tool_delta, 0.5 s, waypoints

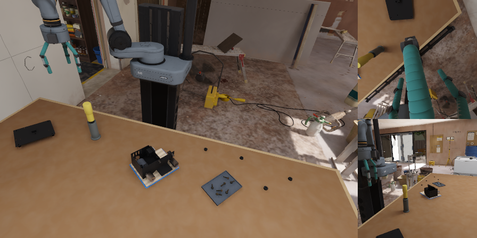R -513 432 865, 0 100 0, -97 0 26, 128. Base. Camera 704, 5 63 78, 100 -8 0

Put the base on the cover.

R500499574 B500500500
